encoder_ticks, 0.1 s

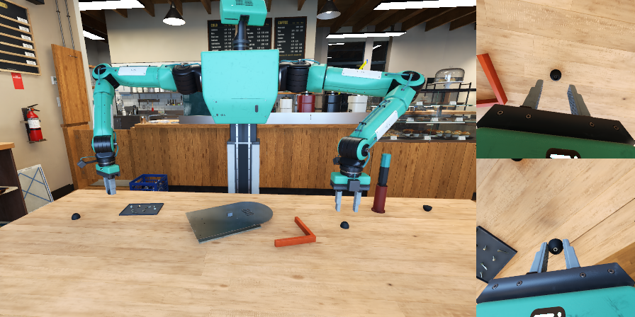R joints 53 98 -107 114 -113 40 -124, 254 -564 51, 0 0 -100, -49 -87 0, 27. L joints 68 73 -107 118 63 -60 -128, 397 385 74, -1 0 -100, 2 100 0, 46. Torso joints 732. Base. Camera 1146 82 431, -97 -9 -24, -9 100 -1
2646,3162,836,3344,764,2502,635,27,2818,2879,826,3389,2769,1362,593,46,732,0,0,2048

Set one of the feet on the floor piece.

2687,3183,850,3407,759,2570,647,15,2820,2880,827,3391,2772,1359,592,46,730,0,0,2048
